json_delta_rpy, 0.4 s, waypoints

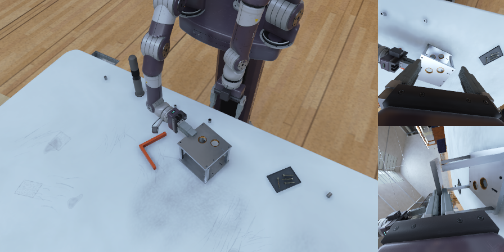R 447 45 889, 25 97 0, 0 0 -100, 9. L 351 130 999, 14 0 -99, 0 100 0, 94. Base. Camera 1018 362 1863, -50 -29 -81, -50 87 0

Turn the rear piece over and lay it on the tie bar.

{"right": {"position": {"x": -1.0, "y": 0.7, "z": -4.1}, "rotation": {"roll": 1.1, "pitch": 0.3, "yaw": 1.2}, "grip": 0.00}, "left": {"position": {"x": -0.2, "y": 0.1, "z": 0.2}}, "base": {"forward": 0.1, "left": 1.0, "turn_left": 0.0}}
